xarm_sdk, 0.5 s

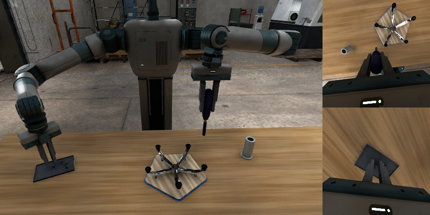R 572 -431 28, 1 0 -100, -74 67 0, 16. L 532 204 246, 0 0 -100, 0 -100 0, 31. Camera 1173 22 586, -89 1 -46, 2 100 -1
right.set_servo_cartesian([571.7, -431.0, 28.2, -179.8, 0.3, -131.9])
right.set_gripper_position(107)
left.set_servo_cartesian([532.2, 204.1, 245.9, 179.9, -0.1, 0.1])
left.set_gripper_position(205)

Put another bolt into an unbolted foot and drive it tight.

right.set_servo_cartesian([574.2, -429.0, 15.7, -179.9, 0.2, -130.2])
left.set_servo_cartesian([532.2, 204.2, 246.7, 179.9, -0.1, 0.1])
left.set_gripper_position(100)
